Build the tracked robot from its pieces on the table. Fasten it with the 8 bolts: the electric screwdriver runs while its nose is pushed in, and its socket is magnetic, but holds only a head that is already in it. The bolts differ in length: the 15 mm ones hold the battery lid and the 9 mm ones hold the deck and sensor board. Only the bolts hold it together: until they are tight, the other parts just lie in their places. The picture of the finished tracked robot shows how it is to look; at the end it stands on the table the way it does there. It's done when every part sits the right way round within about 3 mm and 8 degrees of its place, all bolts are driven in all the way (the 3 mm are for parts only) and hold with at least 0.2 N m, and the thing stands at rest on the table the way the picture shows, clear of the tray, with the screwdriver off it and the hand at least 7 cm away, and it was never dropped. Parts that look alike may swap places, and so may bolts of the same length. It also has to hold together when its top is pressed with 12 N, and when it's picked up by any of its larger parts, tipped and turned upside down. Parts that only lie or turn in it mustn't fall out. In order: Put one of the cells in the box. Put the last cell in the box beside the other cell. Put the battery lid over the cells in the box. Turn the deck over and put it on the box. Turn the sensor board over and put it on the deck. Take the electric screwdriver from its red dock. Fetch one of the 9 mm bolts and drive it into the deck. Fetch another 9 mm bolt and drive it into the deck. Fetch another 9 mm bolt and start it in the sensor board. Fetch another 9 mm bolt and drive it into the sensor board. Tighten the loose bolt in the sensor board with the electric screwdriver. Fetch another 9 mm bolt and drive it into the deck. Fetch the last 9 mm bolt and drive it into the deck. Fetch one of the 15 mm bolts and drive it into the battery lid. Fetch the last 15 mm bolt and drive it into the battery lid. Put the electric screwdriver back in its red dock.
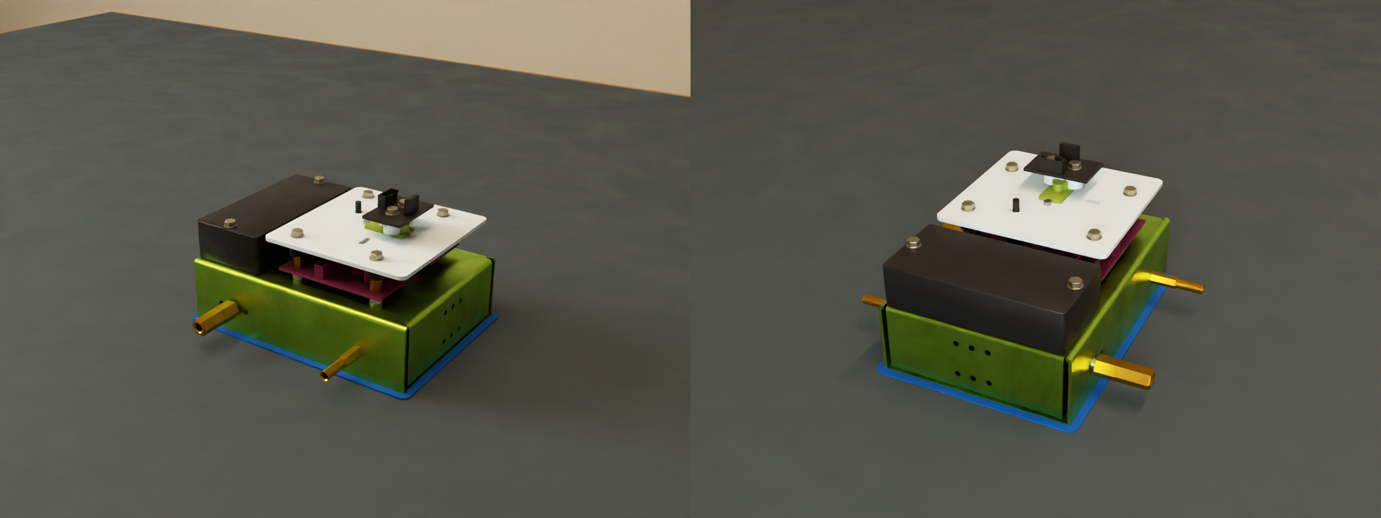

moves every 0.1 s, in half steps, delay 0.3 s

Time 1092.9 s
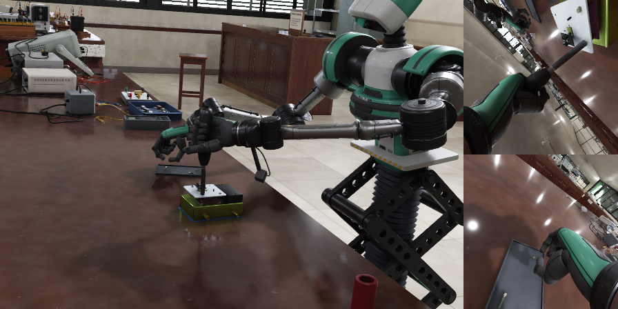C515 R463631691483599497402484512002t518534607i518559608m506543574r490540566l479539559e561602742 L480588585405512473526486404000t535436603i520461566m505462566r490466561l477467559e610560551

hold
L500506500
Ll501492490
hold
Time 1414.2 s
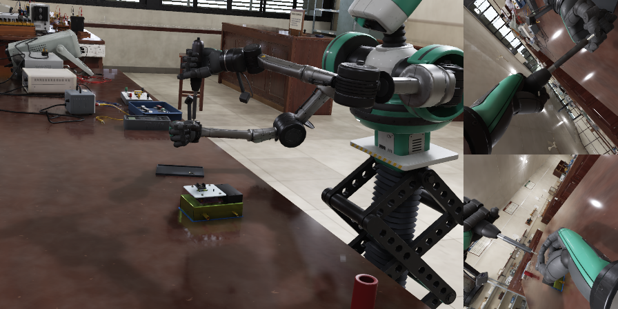C515 R485594654554476419417499445000t517541606i519551607m507544564r490543557l478541552e561606725 L469553649404511473526485405000t535436603i520461566m506462566r491466562l478468559e579545579

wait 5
Lm499492494
hold
hold
Lr499492493
hold
hold
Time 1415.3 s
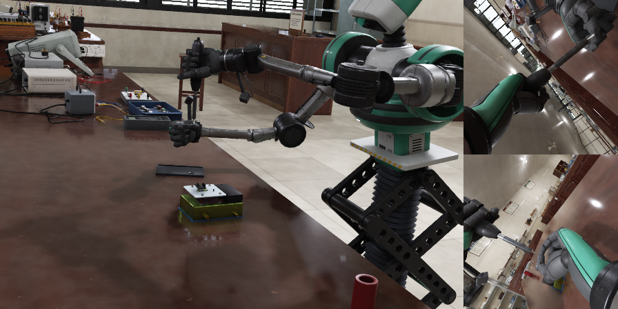C515 R485594654554476419417499445000t517541606i519551607m507544564r490543557l478541552e561606725 L469553649404511473526485405000t535436603i520461566m505462566r490466562l478468559e579545579

hold
hold
Lr500492492
hold
hold
Ll500490488
Lm500493493
Lr499492493
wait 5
Lm500492494
hold
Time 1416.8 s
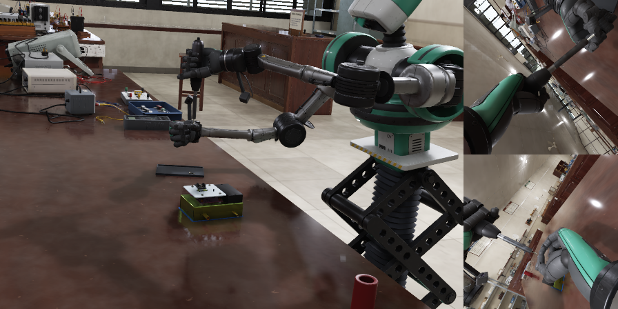C515 R485594654554476419417499445000t517541606i519551607m507544564r490543557l478541552e561606725 L469553649404511473526485405000t535436603i520461566m505463566r491466562l478468559e579545579

Lr498492493
hold
hold
hold
hold
hold
Lr499492493
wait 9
Ll499491489
Lr500492493
hold
hold
hold
